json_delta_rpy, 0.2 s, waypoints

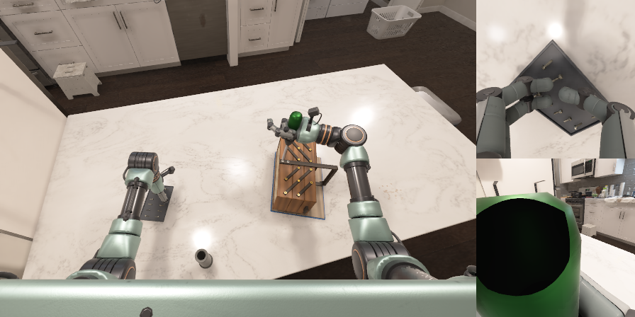R 574 -94 317, 33 94 -3, 94 -33 -2, 0, tips 0 5 137, 12 -31 60, -12 -32 62. L 468 308 19, 1 9 -100, -79 -61 -7, 7, tips 0 12 130, 12 -11 131, -12 -11 130. Base. Head 0 56. Camera 125 0 785, 56 0 -83, 0 -100 0

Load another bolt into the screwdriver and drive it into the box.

{"right": {"position": {"x": 0.1, "y": 0.6, "z": -0.2}, "rotation": {"roll": -0.5, "pitch": 0.2, "yaw": 0.0}, "thumb": {"thumb_x": 0.0, "thumb_y": 12.8, "thumb_z": -6.6}, "index": {"index_x": 0.0, "index_y": 43.0, "index_z": -38.9}, "middle": {"middle_x": 0.0, "middle_y": 42.1, "middle_z": -42.4}}, "left": {"position": {"x": -0.1, "y": 0.0, "z": 0.1}, "rotation": {"roll": -0.1, "pitch": 0.0, "yaw": 0.1}, "thumb": {"thumb_x": 0.0, "thumb_y": 0.1, "thumb_z": 0.0}, "index": {"index_x": 0.0, "index_y": -0.2, "index_z": 0.1}, "middle": {"middle_x": 0.0, "middle_y": 0.5, "middle_z": 0.6}}, "head": {"pan": 0.0, "tilt": 0.1}}
